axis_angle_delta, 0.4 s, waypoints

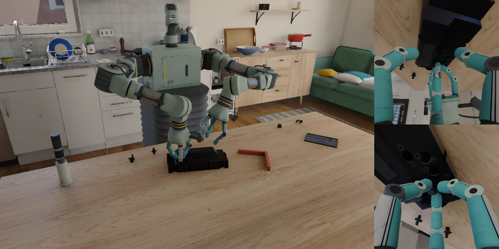R 499 -159 53, -12 5 -99, 23 -97 -7, 12, tips 0 -17 146, 9 5 143, -13 8 145. L 491 -24 113, 0 -45 -89, 87 45 -23, 63, tips 0 40 147, 34 -20 147, -34 -19 147. Base. Camera 1377 -513 625, -83 37 -41, 41 91 -1

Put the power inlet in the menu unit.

right position: 0.1 0.0 0.4; gripper: 2.0; thumb: 0.0 -0.4 0.0; index: 0.3 0.2 0.0; middle: -0.4 0.2 0.0
left position: 0.0 0.0 0.0; gripper: 6.4; thumb: 0.0 0.0 0.0; index: 0.0 0.0 0.0; middle: 0.0 0.0 0.0
base: 0.0 0.0 0.0
